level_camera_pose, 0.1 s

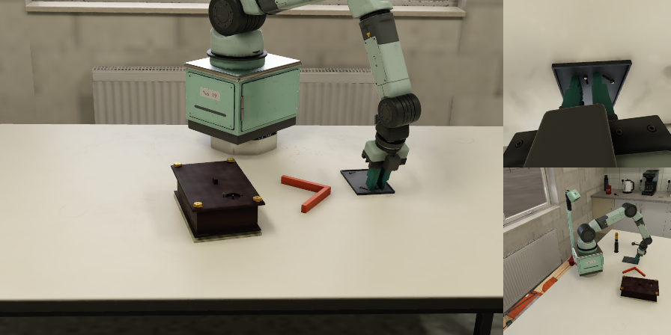R 318 691 1620, -11 94 32, -95 0 -33, 17. Camera 710, 1 38 93, 100 -2 0
R580673655489594532405500467017

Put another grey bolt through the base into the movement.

R580673655489594532405500467000
